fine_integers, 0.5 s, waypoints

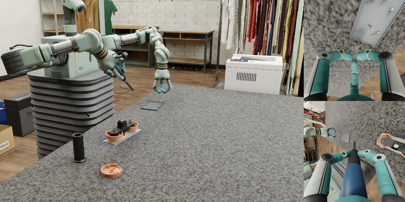R 442 -203 269, 15 70 -70, -33 -64 -70, 22, tips 0 -19 146, 15 9 146, -18 11 146. L 445 293 57, 0 0 -100, -58 -81 0, 13, tips 0 15 133, 12 -7 133, -12 -7 133. Base. Camera 1107 -1359 555, -39 87 -30, 92 40 0
44161,-20265,26854,-23039,4663,-117,2247,0,-1907,14585,1507,948,14588,-1798,1053,14593,44520,29264,5748,-29910,9574,56,1254,0,1461,13269,1229,-728,13256,-1214,-682,13254,0,0,0

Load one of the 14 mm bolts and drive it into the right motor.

44158,-20250,26932,-23047,4662,-123,766,0,499,13280,-1380,-764,12386,1220,-871,12344,44504,27518,5092,-31207,-3619,-8,1273,0,1420,13221,1222,-703,13255,-1213,-692,13258,-1,-14,1
